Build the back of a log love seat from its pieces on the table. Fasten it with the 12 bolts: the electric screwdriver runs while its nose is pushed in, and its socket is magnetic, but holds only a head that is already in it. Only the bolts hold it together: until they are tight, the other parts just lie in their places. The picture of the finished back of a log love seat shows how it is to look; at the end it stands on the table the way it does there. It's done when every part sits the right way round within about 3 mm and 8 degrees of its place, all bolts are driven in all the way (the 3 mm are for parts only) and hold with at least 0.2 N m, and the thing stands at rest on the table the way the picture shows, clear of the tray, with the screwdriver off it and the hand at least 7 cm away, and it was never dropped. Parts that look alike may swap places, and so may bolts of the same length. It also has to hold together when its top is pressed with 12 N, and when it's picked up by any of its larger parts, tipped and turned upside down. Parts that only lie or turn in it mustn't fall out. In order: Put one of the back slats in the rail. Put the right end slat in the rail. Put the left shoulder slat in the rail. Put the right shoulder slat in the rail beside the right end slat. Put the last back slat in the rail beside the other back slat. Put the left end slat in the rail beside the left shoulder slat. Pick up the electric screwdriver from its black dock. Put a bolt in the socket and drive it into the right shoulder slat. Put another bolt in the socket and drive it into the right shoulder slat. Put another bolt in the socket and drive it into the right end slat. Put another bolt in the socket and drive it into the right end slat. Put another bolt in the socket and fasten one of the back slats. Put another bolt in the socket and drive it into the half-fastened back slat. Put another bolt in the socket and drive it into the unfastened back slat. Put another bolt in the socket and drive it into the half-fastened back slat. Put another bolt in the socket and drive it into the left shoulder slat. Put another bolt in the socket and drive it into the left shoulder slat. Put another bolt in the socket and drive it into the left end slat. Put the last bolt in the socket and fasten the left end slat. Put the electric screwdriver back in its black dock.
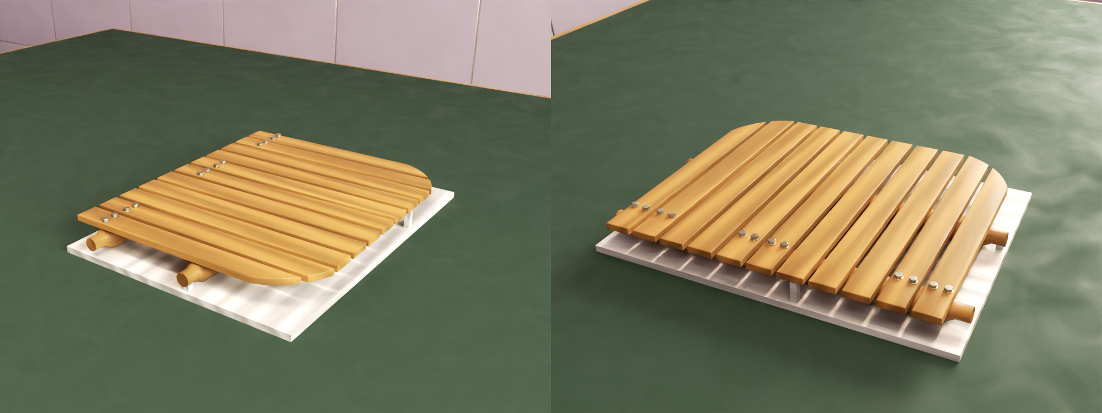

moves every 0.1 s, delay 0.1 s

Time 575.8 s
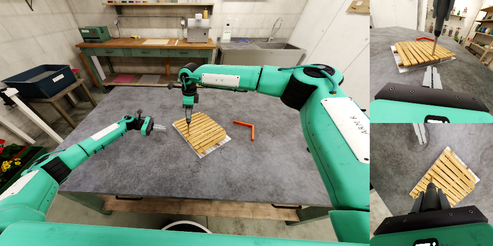C544 R504607376502600498511501599034e583541328 L471637378598519496496499400002e377610297

R487502506496500489500
R485503507495500488500
R484505508494500487500
R485505508494500488500
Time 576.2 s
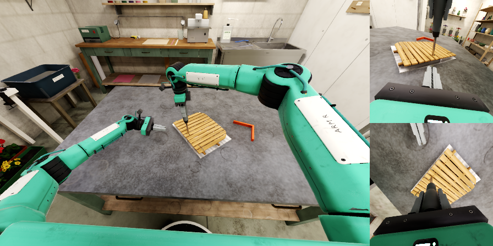C544 R499608379518598491511507599034e567542329 L471637378598519496496499400002e378610297

R486506507495500489500
R489505506496500491500
R492504503498500493500
R496501501499500496500
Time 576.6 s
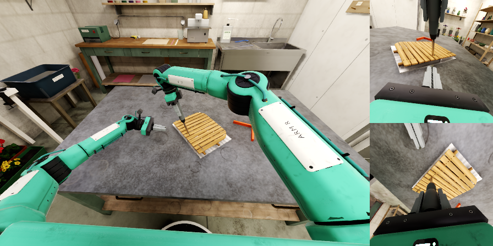C544 R493609381535592482514514598034e544547328 L471637378598519496496499400002e378610297

R499498500
R501490500
R502482499
R500474498499493503500
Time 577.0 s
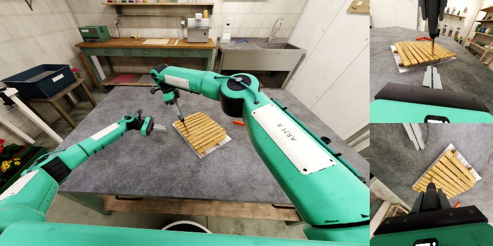C544 R492608382537591482514514598034e539548327 L471637378598519496496499400002e378610297

R496469497496482508500
R492470498494471512500
R488475499493464514500
R486482499493460514500
